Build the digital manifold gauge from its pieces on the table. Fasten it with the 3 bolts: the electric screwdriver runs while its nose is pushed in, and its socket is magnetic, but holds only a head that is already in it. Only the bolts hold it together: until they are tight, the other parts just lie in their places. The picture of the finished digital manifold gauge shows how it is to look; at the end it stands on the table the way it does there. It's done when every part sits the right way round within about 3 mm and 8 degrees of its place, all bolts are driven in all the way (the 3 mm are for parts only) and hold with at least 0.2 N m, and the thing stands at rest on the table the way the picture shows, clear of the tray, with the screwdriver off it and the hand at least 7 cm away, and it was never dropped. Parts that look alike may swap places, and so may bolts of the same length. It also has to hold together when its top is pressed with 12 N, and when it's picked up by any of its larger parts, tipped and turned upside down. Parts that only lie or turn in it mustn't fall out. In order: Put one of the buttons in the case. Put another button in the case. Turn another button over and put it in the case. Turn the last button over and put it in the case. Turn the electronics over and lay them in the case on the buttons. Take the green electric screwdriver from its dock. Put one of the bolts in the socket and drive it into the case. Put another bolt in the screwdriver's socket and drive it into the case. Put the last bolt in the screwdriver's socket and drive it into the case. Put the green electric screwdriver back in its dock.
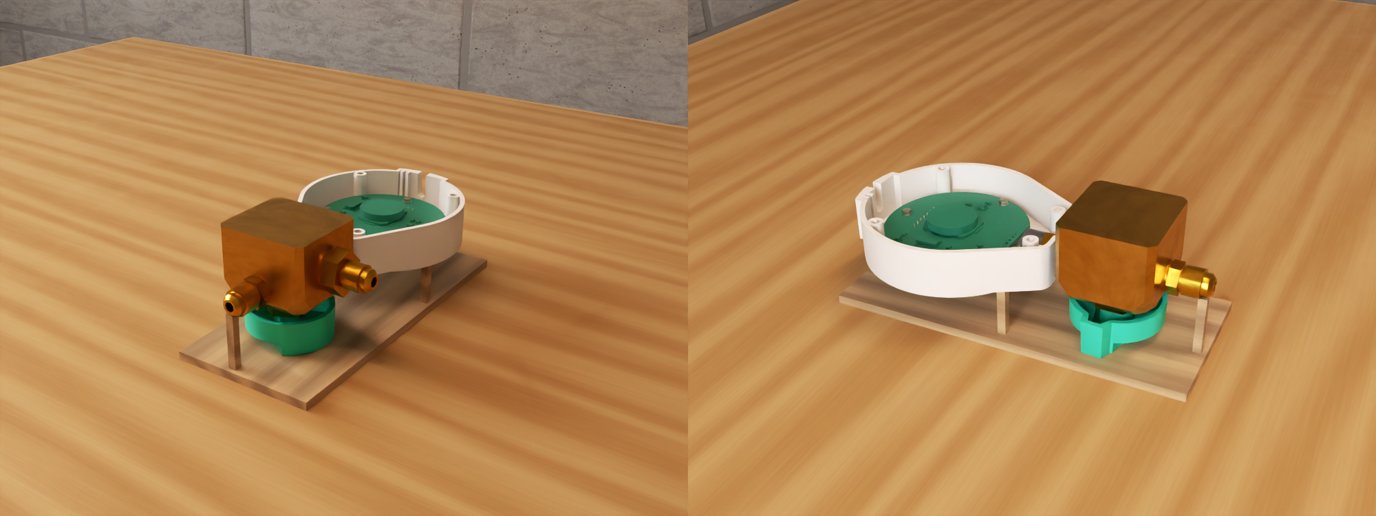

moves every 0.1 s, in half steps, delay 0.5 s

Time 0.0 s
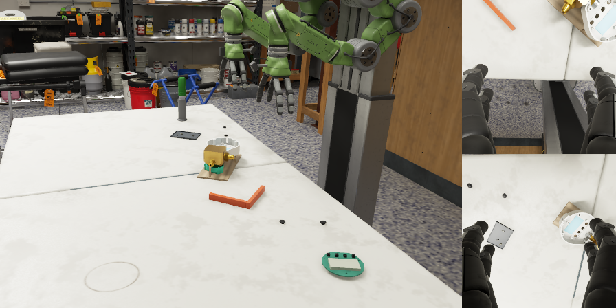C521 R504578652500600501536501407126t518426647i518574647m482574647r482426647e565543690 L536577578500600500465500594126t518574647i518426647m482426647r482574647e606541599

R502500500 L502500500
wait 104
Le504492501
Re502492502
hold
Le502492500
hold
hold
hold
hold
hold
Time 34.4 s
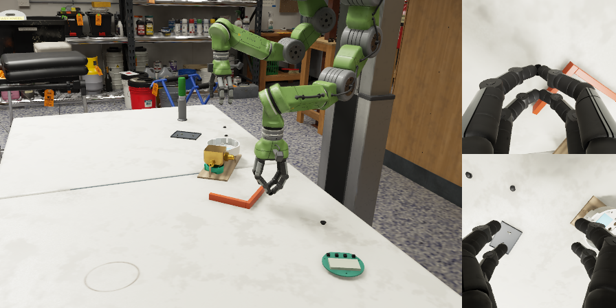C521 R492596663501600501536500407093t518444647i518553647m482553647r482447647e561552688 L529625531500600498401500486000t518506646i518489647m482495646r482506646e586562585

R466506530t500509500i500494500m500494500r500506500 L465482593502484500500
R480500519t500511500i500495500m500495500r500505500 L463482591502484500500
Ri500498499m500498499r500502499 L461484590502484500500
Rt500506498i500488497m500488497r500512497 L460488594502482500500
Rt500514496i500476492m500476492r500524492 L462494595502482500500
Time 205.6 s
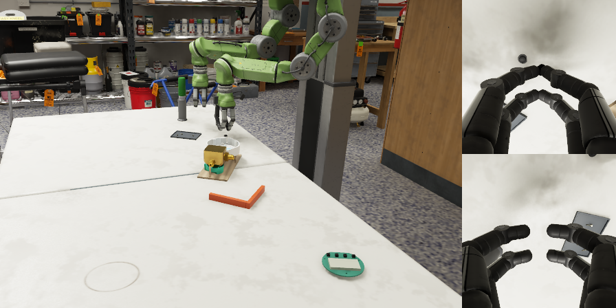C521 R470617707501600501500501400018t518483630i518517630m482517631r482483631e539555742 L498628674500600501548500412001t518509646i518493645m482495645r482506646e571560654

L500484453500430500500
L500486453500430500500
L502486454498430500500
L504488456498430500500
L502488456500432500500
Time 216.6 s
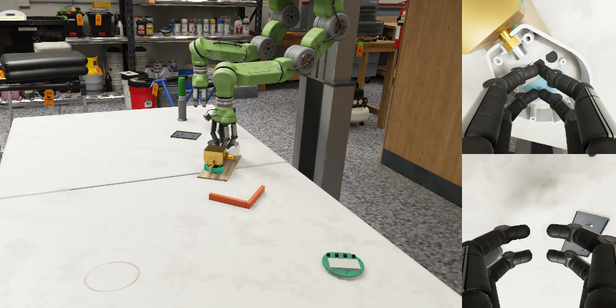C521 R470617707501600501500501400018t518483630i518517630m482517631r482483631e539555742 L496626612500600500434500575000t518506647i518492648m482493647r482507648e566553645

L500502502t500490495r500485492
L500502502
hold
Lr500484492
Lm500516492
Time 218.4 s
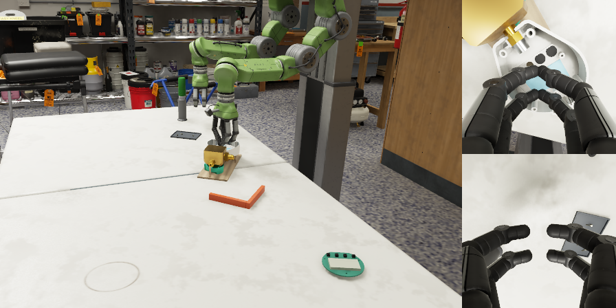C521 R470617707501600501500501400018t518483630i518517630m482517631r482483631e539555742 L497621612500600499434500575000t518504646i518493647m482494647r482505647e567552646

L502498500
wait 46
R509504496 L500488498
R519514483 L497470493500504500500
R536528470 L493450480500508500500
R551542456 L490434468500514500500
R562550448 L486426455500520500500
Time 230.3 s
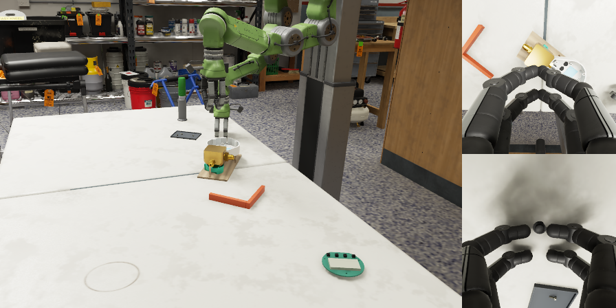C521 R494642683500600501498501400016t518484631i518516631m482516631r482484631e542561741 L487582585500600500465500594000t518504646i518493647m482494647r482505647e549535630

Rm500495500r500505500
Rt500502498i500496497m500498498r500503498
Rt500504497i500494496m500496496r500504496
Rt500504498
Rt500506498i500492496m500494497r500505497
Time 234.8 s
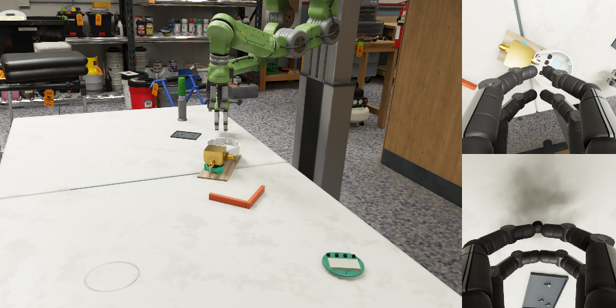C521 R494635682504599491501491400005t518489631i518510631m482506630r482494630e543560744 L490586596492598518485481597011t518514646i518487646m482487646r482512646e554537632

R496472491471492491500 L519526552535538551500
R496472489471494493500 L517524554533534555500
R498476489469494492500 L516528556533530555500
R496474489469494492500 L514524555530526558500
R496476491471494493500i500489494 L513524553530522560500
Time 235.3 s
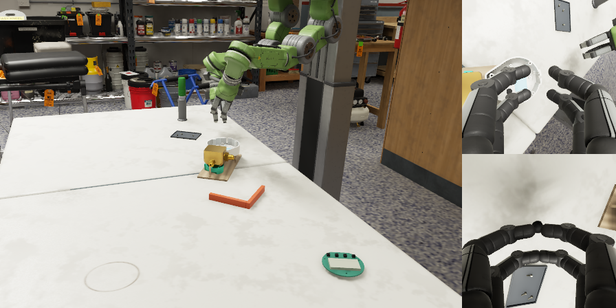C521 R493626678514593465505464407005t518489631i518510631m482506630r482494630e547559746 L494593613477578558537452580022t518519647i518481647m482481647r482519647e561542633

R496478489471494493500 L510522555529518562500
R496478487469494492500 L508522558529514564500
R496476487469496492500 L504522566525508562500
R498478487469496494500 L499520569522504555500
R498480487469496494500 L492512564514502533500
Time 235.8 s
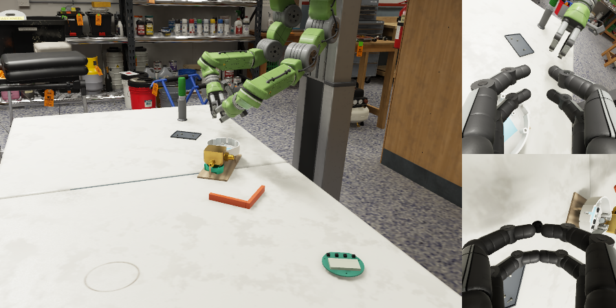C521 R492618675522578442507439421005t518489631i518510631m482506630r482494630e547559745 L498598627466542584579463550022t518519647i518481647m482481647r482519647e564549633

R497478485469496494500 L487504550
R499478486469496494500 L491502529
R499478484469496494500 L498500510
R499478482469498494500
R500480480469498494500
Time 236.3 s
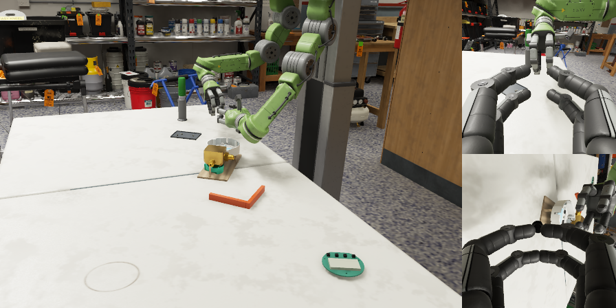C521 R491611670529558424507419441005t518489631i518510631m482506630r482494630e544560744 L499603644464500593593499536022t518519647i518481647m482481647r482519647e562557632

R500480480469498494500
R500478478468498496500
R502480476468500496500
R505482472470500497500
R510488469476500496500
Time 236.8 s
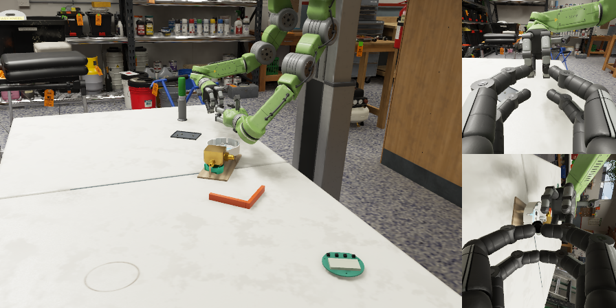C521 R490605665534532412504406467005t518489631i518510631m482506630r482494630e539561743 L497603649464499593593501536022t518519647i518481647m482481647r482519647e563558635

R512492468484500497500
R508496479
hold
hold
hold
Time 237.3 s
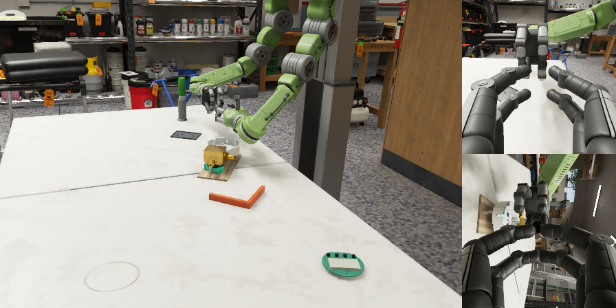C521 R490599658536506407501400494005t518489631i518510631m482506630r482494630e534563741 L497603649464499593593501536022t518519647i518481647m482481647r482519647e563558635

hold
hold
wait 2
Rt500508495
hold
hold
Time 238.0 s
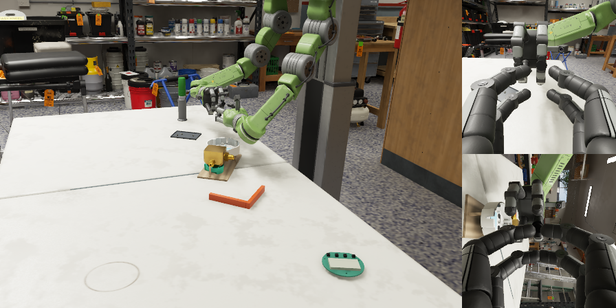C521 R491599654536501407500400499005t518489631i518510631m482506630r482494630e532564739 L497603649464499593593501536022t518519647i518481647m482481647r482519647e563558635

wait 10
L502498502
L500496510497500504500
L499494516495502507500
L497496518
L497498516499500504500
L498498510
hold
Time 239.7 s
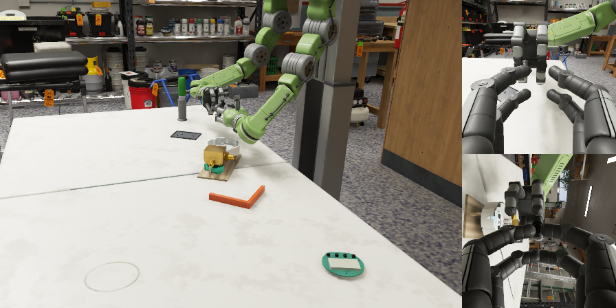C521 R491599654536501407500400499005t518489631i518510631m482506630r482494630e533564739 L497603649464499593593501536022t518519647i518481647m482481647r482519647e563558635

hold
hold
hold
Lt500496500i500505500m500505500r500494500
Lt500495500
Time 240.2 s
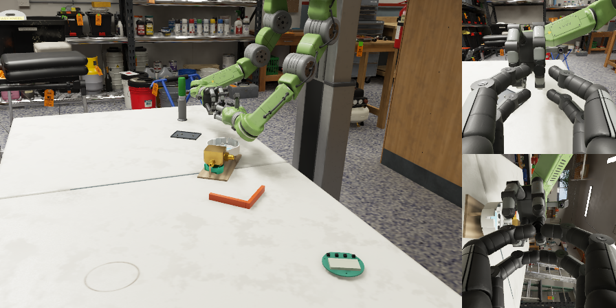C521 R491599655536501407500400499005t518489631i518510631m482506630r482494630e532564739 L497603652464500593593505536022t518519647i518481647m482481647r482519647e564559638

Lt500495500i500506500m500505500r500494500
Lt500495500i500506500m500505500r500494500
Lt500495500i500506500m500505500r500494500
Lt500495500i500506500m500505500r500494500
Lt500495500i500506500m500505500r500494500
Lt500495500i500500499m500505500r500495499
Lt500497500i500502499m500503500r500498499
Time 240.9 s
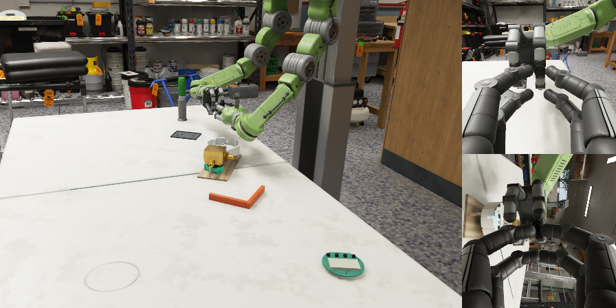C521 R491599655536501407500400499005t518489631i518510631m482506630r482494630e533564739 L497603652464500593593505536013t518515647i518486647m482486647r482514647e564559638

Lt500496498i500507497m500506497r500493497
Lt500493496i500513495m500511494r500488494
Lt500490495i500517492m500514492r500484492
Lt500490495
Rt500506496i500492495m500494496r500506496
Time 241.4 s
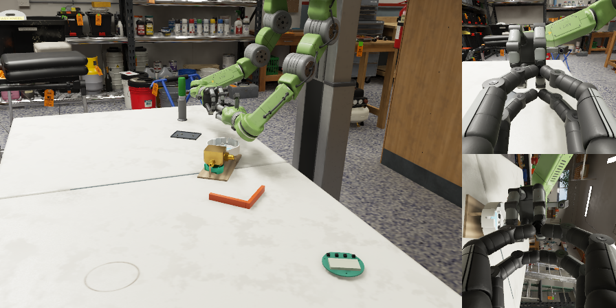C521 R491599655536501407500400499005t518489631i518510631m482506630r482494630e532564739 L496603652464500593593505536001t518508647i518492647m482492647r482507647e564559638

Rt500502499i500497499m500498499r500502499
Rt500499500i500501500m500501500r500499500 Lr500486493
Rt500498500
Rt500497500i500503500m500502500r500498500
Ri500503500m500502500r500498500
Rt500499500i500502500m500504500r500496500
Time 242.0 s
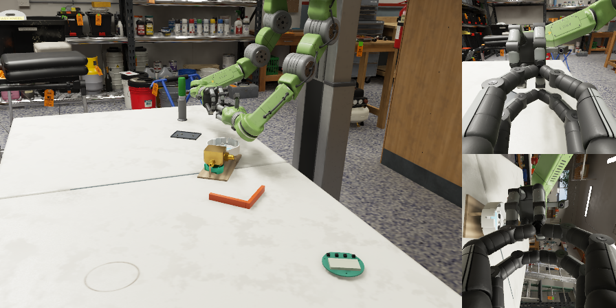C521 R491599655536501407500400499005t518489631i518510631m482506630r482494630e532564739 L497603652464499593593505536000t519508647i518492647m482494646r482505646e564559638

Rt500501499r500496500
Rt500500499i500501499m500504500r500495500
Rt500498499i500503499m500505500r500494500
hold
Rt500498500
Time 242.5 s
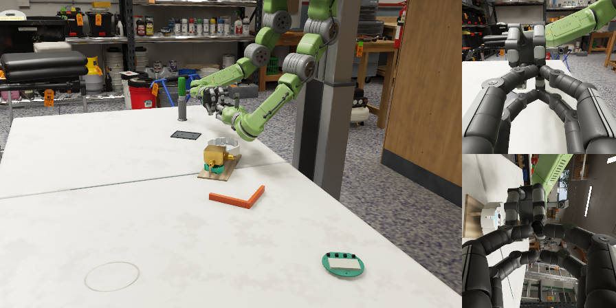C521 R491599654536501407500400499010t518486631i518512631m482509630r482492630e532564739 L497603652464500593593505536000t519508647i518492647m482494646r482505646e564559638

hold
hold
hold
hold
hold
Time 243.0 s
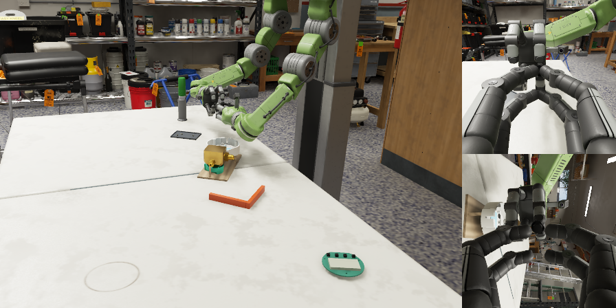C521 R491599655536501407500400499015t518484630i518515630m482515630r482484630e533564739 L497603652464500593593505536000t519508647i518492647m482494646r482505646e564559638

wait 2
R501500504 L502500498498500500500
R494500523498500500500 L509500483493500505500
R484498544502500502500 L514498466488500512500
R469482557511498518500 L514498460471502525500
R459464559522496535500 L509500463456506539500
R454454552532494549500 L506500467449510545500
R456456539539490554500 L504500468449512545500
R456458529540486556500 L503500470449514544500
R453462522540482556500 L503500472450518542500
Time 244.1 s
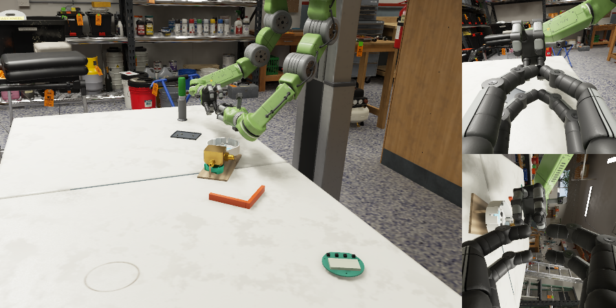C521 R489598661536503407502400498016t518484630i518516630m482515630r482484630e532564740 L498603647464504593593513535000t519508647i518492647m482494646r482505646e564558637

R454466520543478553500 L503502474450522542500
R454470518544476551500 L500504476452526542500
R454474518544472549500 L500504480452528540500
R454476520545470545500 L500502480450530538500
R454480520545468541500 L500502480453534536500
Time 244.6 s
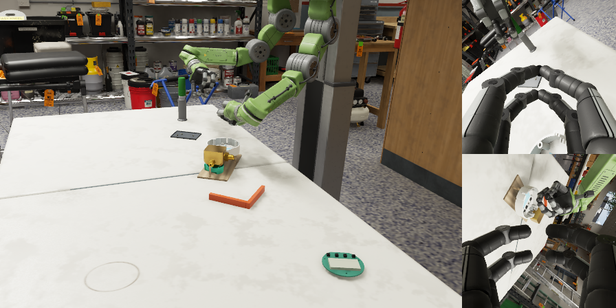C521 R477589672532547418546416470016t518484630i518516630m482515630r482484630e533559742 L499604638466531589579561509000t519508647i518492647m482494646r482505646e567559638

R452482520548464537500 L500502480453538534500
R448486519551462534500e459460456 L500502480453540532500
R445488520549464531500e465458457 L498502477456542530500
R450492519542470524500e472464464 L498502479456544529500
R458496519532476516500 L499504482456546527500
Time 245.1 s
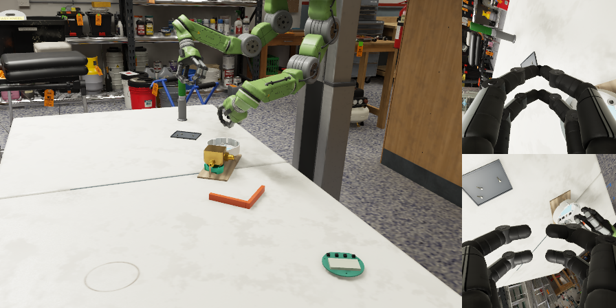C521 R464584679519586452583460461016t518484630i518516630m482515630r482484630e522553736 L499606632471556577547579460000t519508647i518492647m482494646r482505646e568561640

R477498512519486510500 L499504484457550523500
R493500507 L497504483458552521500
L499506484460554519500
L499508484463554515500
L499508484463556512500
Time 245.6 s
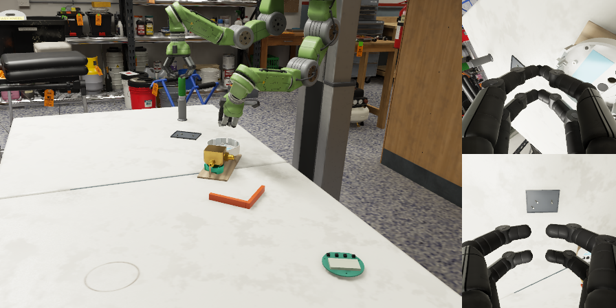C521 R450582685503600495598496480016t518484630i518516630m482515630r482484630e512543726 L499608625478577560502562421000t519508647i518492647m482494646r482505646e568563641

L499510484462558509500
R502498500 L497510483464558506500
L497512485465560504500
L497516485467562500500
L498520487470560498500
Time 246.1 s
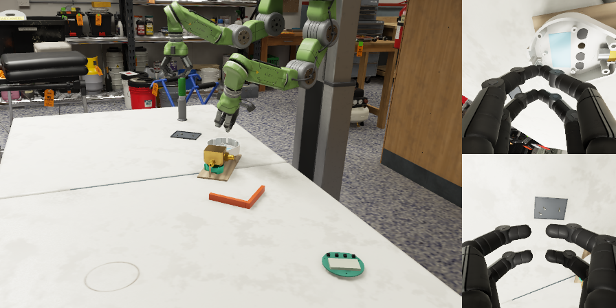C521 R447582687500600501599500484016t518484630i518516630m482515630r482484630e510542724 L498610619486592538452527417000t519508647i518492647m482494646r482505646e567566642

L500526488474550495500
L500530490478540496500
L501522494488524498500
hold
hold
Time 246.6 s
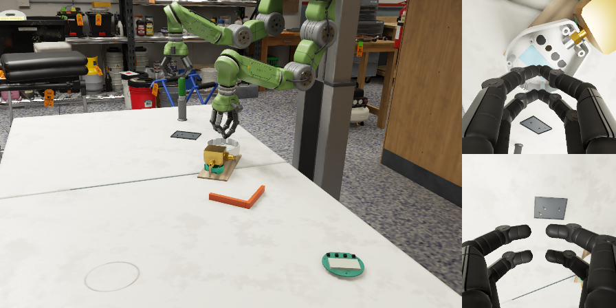C521 R448582686500600501599500484016t518484630i518516630m482515630r482484630e510542724 L497614614497599512413503451000t519508647i518492647m482494646r482505646e565568644

hold
L502498502498500500500
hold
L502500502500500500500
hold
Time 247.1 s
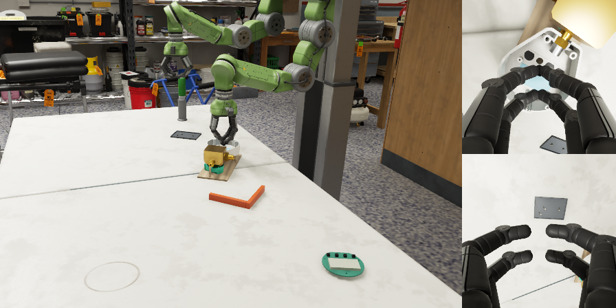C521 R447582686500600501599500484016t518484630i518516630m482515630r482484630e510542724 L496619611500600501403501474000t519508647i518492647m482494646r482505646e565569645

L502498500
hold
hold
hold
hold
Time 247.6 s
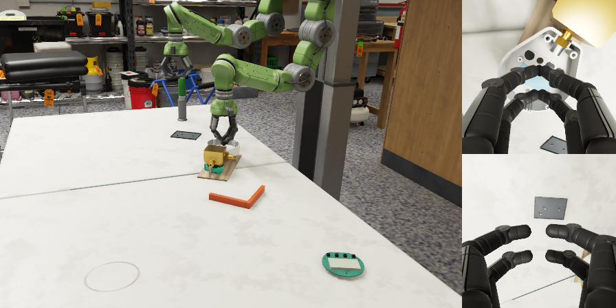C521 R448582686500600501599500484016t518484630i518516630m482515630r482484630e510542724 L496620612501600500403501474000t519508647i518492647m482494646r482505646e565569645

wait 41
L502504500
L502514500
L502524498
L502528498
L502528500498500502500
L502524502
L502516502t500491495m500512494r500487493
Lt500494497i500510495m500507497r500493496
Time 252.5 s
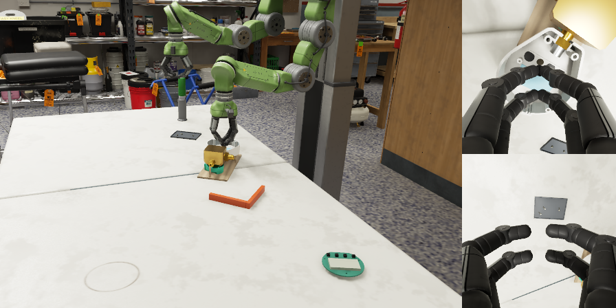C521 R448582686500600501599500484016t518484630i518516630m482515630r482484630e510542724 L497622611501600500403501474000t519508647i518492647m482494646r482505646e565570645

L502504502t500499499i500503498m500500499r500501499
Lt500501501i500499500m500497501r500505501
Lt500503500i500497500m500496501r500505501
Lt500504501i500497500
Li500497500
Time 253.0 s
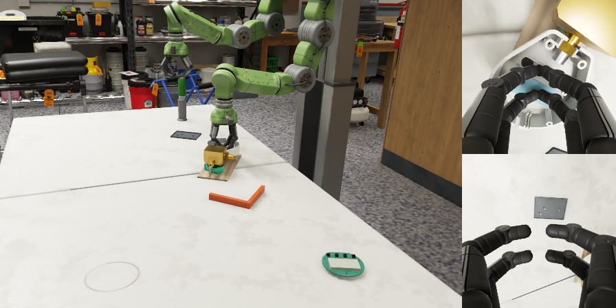C521 R448582686500600501599500484016t518484630i518516630m482515630r482484630e510542724 L497627611500600499403500474000t519508646i518492647m482494646r482505646e566570645

Lt499504501m500498500r500503500
Lt499506501i500498500m500496500r500504500
Li500499500m500496500r500505500
L502500502t500506501m500498500r500502500
L502494502
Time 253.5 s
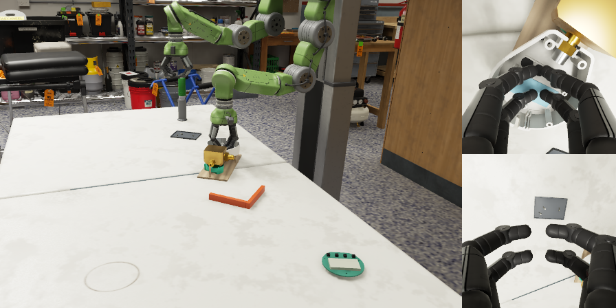C521 R448582686500600501599500484016t518484630i518516630m482515630r482484630e510542724 L497627611500600499403500474004t519509646i518490646m482491646r482509646e566570645

L501488504t500498501i500504500m500504500r500496500
L498488510i500505500
L498492510t500494500m500504500r500496500
L499498504t500494500i500505500m500504500r500495500
L500502498t500494500i500505500m500504500
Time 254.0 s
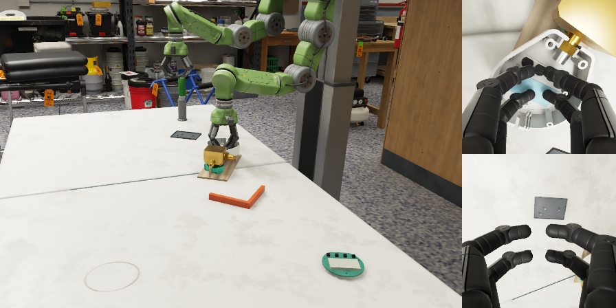C521 R448582686500600501599500484016t518484630i518516630m482515630r482484630e510542724 L497627611500600499403500474010t518514646i518488646m482487646r482513646e566570646

L501506496t500495500m500504500r500495500
Lt500495498i500506498m500505498r500495498
L502504500t500491496i500513494m500512495r500488495
Lt500488494i500517491m500516492r500484492
L502502502i500517491m500516492
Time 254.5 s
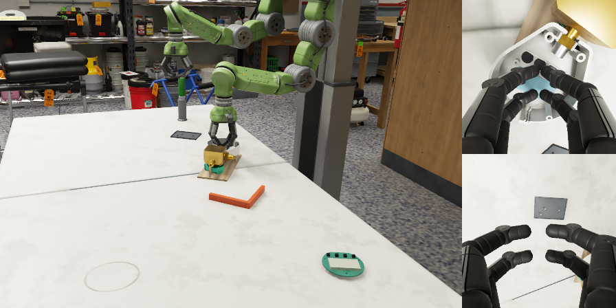C521 R448582686500600501599500484016t518484630i518516630m482515630r482484630e510542724 L496626612500600499403500474000t518508647i518493647m482492646r482508647e566570646

L500502502i500517492
L500504502
hold
hold
hold
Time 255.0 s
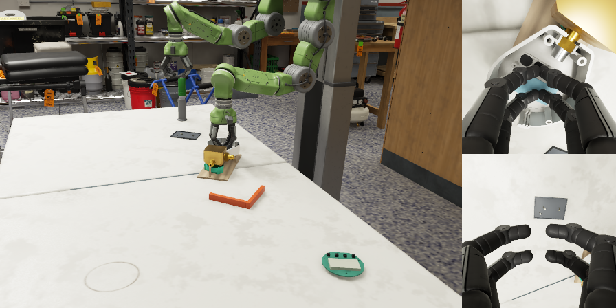C521 R447582686500600501599500484016t518484630i518516630m482515630r482484630e510542724 L496627612500600499403500474000t518505647i518495647m482494646r482505646e566570646

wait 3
L502500502
L502494502
L501484504
L501474508m500515493
L501470508
L501470508
L501476504
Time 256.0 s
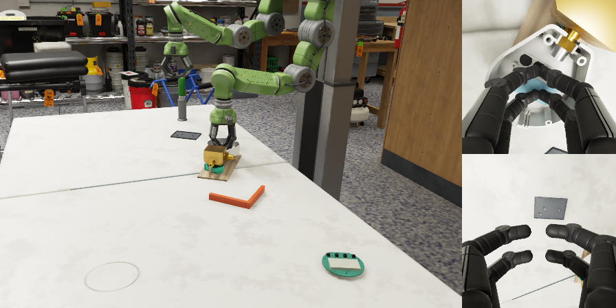C521 R448582686500600501599500484016t518484630i518516630m482515630r482484630e510542724 L496627612500600499403500474000t518505647i518495647m482495646r482505646e566570646

L502488502
hold
hold
hold
hold
